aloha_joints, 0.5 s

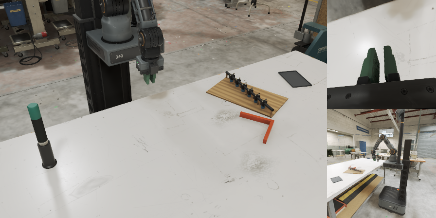R joints 6 33 112 0 44 0, 447 -38 130, -17 2 -98, 10 99 0, 12. Torso joints 525. Base. Camera 1416 -549 732, -71 42 -57, 51 86 -1
[0.100, 0.580, 1.961, 0.000, 0.776, -0.003, 0.13, 0.525, 0.000, 0.000, 0.000]

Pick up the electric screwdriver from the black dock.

[0.106, 0.579, 1.963, 0.001, 0.776, -0.002, 0.13, 0.525, 0.117, 0.000, 0.001]
